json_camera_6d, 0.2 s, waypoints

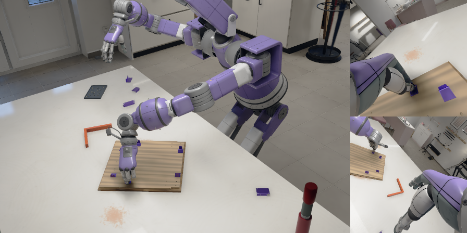R -272 -286 1689, 5 83 55, -54 49 -69, 96, tips 15 -12 123, 21 106 124, 4 106 125, -13 107 122. L -183 245 1386, 5 87 48, -2 -48 88, 0, tips 15 -41 125, 16 -52 126, 6 -44 66, -10 -42 59. Base. Camera 983, -6 -84 -55
{"right": {"position": [-0.272, -0.286, 1.689], "rotation": [0.842, 0.256, -0.474, -0.536, 0.488, -0.689], "gripper": 0.096, "thumb": [0.015, -0.012, 0.123], "index": [0.021, 0.106, 0.124], "middle": [0.004, 0.106, 0.125], "ring": [-0.013, 0.107, 0.122]}, "left": {"position": [-0.183, 0.245, 1.386], "rotation": [-0.999, 0.051, 0.010, -0.016, -0.482, 0.876], "gripper": 0.000, "thumb": [0.015, -0.041, 0.125], "index": [0.016, -0.052, 0.126], "middle": [0.006, -0.044, 0.066], "ring": [-0.010, -0.042, 0.059]}, "base": [0.000, 0.000, 0.000]}

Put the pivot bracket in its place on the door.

{"right": {"position": [-0.272, -0.286, 1.689], "rotation": [0.842, 0.256, -0.474, -0.536, 0.488, -0.689], "gripper": 0.096, "thumb": [0.015, -0.012, 0.123], "index": [0.021, 0.106, 0.124], "middle": [0.004, 0.106, 0.125], "ring": [-0.013, 0.107, 0.122]}, "left": {"position": [-0.185, 0.245, 1.387], "rotation": [-0.999, 0.051, 0.010, -0.016, -0.482, 0.876], "gripper": 0.000, "thumb": [0.017, -0.048, 0.123], "index": [0.017, -0.046, 0.124], "middle": [0.006, -0.044, 0.066], "ring": [-0.010, -0.042, 0.059]}, "base": [0.000, 0.000, 0.000]}
